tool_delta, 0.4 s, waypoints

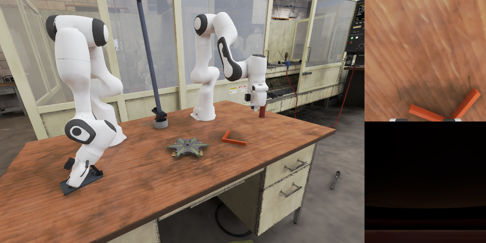R -499 454 594, -64 71 -30, 43 0 -90, 8. L 394 302 957, 0 100 0, -3 0 -100, 30. Camera 473, -2 35 94, 100 6 0

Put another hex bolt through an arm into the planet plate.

R494502463500505499492 L500500500
